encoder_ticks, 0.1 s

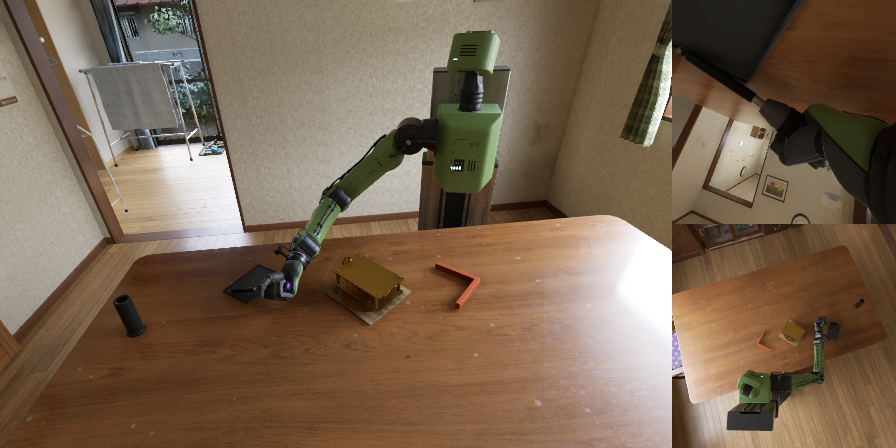R joints -1 48 89 -6 -115, 597 -489 848, 83 -25 50, 55 18 -82, 0, tips 35 64 103, 20 37 68, 6 36 68, -9 33 62. Torso joints 552. Base. Camera 1207 -95 1440, -82 -25 -51, -26 96 -6
2040,2591,3063,1980,735,0,35,64,103,20,37,68,6,36,68,-9,33,62,552,0,0,2048

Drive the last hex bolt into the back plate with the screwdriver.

2040,2595,3058,1983,739,0,34,66,102,21,46,56,6,47,59,-10,44,54,552,0,0,2048
